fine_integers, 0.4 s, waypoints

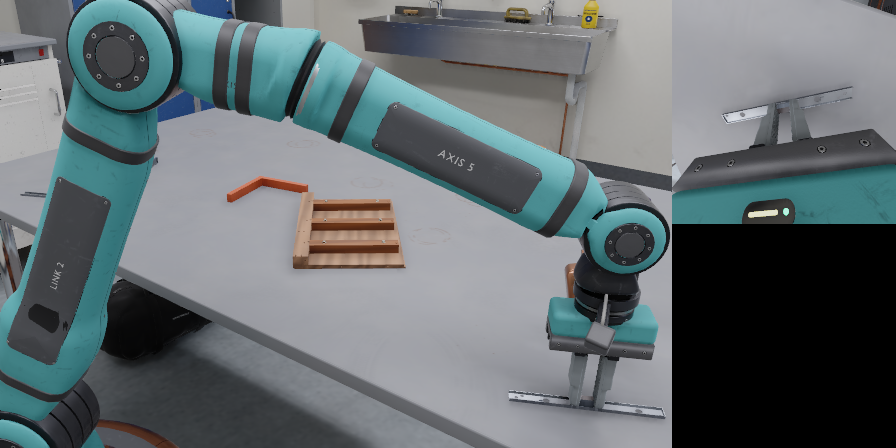R 632 -498 19, 0 0 -100, -72 70 0, 17. Base. Camera 40 -858 526, 49 77 -41, 84 -54 -1
63166,-49786,1859,12240,-28880,45,1677,0,0,0

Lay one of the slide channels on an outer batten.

63054,-48308,5588,12303,-28851,36,0,0,4,0
